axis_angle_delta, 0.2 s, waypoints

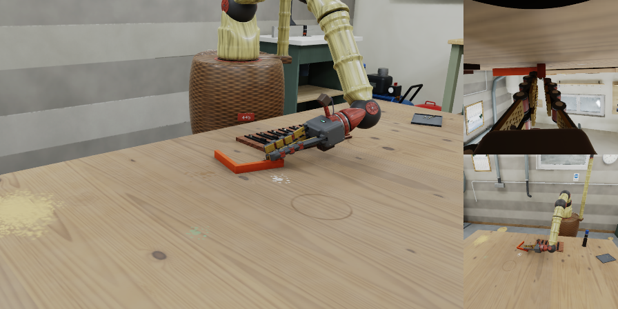R 743 -40 37, 24 -93 -28, 97 25 -1, 11. Base. Camera 1772 -334 389, -93 17 -32, 17 98 2

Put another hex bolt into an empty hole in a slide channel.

position: 0.0 -0.3 -0.1; rotation: -0.06 0.06 1.00 1.0
